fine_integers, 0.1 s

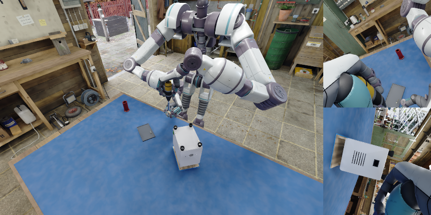R 515 50 183, 92 -24 -29, 29 95 14, 0, tips 24 50 133, 28 67 135, 9 55 84. L 506 65 355, 2 -2 -100, -35 94 -3, 26, tips 23 -33 153, 34 -77 155, 9 -82 154. Base. Camera 1087 480 843, -60 -49 -64, -60 80 -5
51535,4991,18301,3751,18288,-783,0,2413,4960,13305,2759,6654,13527,851,5496,8396,50581,6462,35509,-5553,30782,-427,2618,2262,-3283,15301,3368,-7697,15453,937,-8186,15405,0,0,0

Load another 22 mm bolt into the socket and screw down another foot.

51295,6195,19361,2529,17810,-823,55,2454,5156,13222,2860,6376,13299,848,5431,8465,50573,6471,35631,-5550,30776,-433,1098,2422,-6198,14391,3153,-6677,15135,826,-6268,14602,3,-9,-2
